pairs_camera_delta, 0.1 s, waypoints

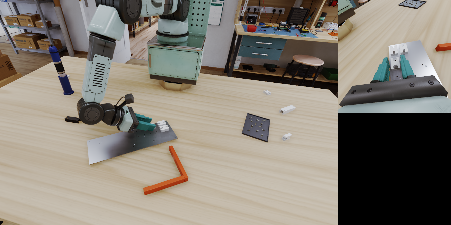R -77 44 689, 76 23 60, 40 57 -72, 32. Camera 1247, 3 -79 -61

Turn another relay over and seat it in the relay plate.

position x=-1 y=-22 z=-14
